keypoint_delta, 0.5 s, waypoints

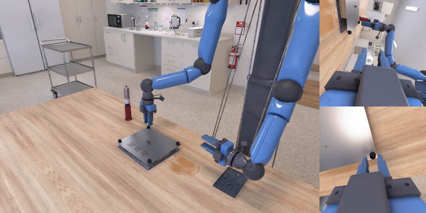R -66 623 1072, 0 100 1, -63 -1 78, 27. L 195 542 768, -63 0 78, 0 -100 -1, 32. Base. Camera 694, 0 44 90, 100 0 0

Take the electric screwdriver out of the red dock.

R500492500 L500500500500500500500500500 B500500500
